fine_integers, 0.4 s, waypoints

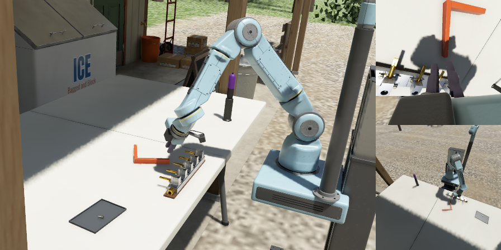R 494 233 88, 40 -24 -89, 61 -65 45, 14. Base. Camera -20 1524 720, 31 -88 -36, -93 -36 9
49370,23321,8785,25236,10374,4037,1439,0,0,0

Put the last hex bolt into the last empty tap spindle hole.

50257,31030,8043,21338,15759,4131,1439,0,0,0
